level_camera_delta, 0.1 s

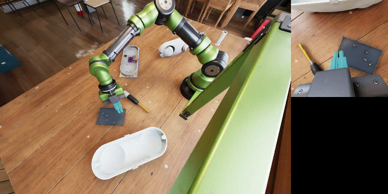R -128 451 172, 17 91 -38, -89 -2 -45, 2. Camera 527, 0 88 47, 100 0 0

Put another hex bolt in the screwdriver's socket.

R549499495506486503498
